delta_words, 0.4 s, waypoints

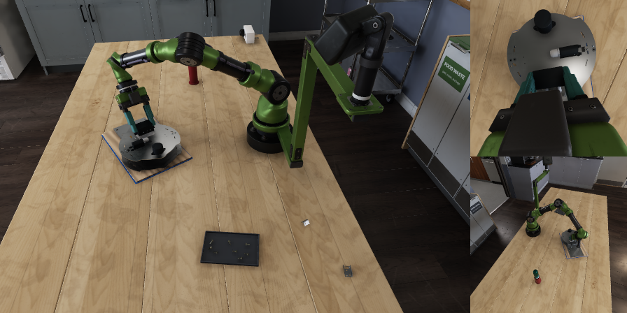R -317 672 940, 31 85 -42, -81 0 -59, 55. Camera 765, 0 65 76, 100 0 0

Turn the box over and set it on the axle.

R down 12 near 2 tipaway 0 close 10
